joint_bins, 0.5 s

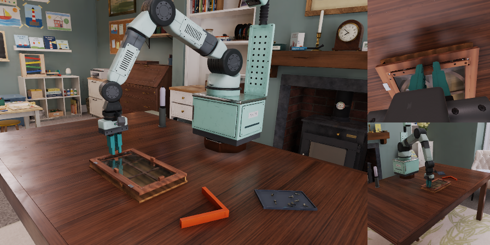R joints 13 57 -4 97 6 28 71, 476 -162 50, -4 1 -100, -100 2 4, 17. Camera 949 649 395, -70 -67 -25, -70 71 3

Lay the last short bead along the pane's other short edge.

129 128 129 131 129 119 127 0
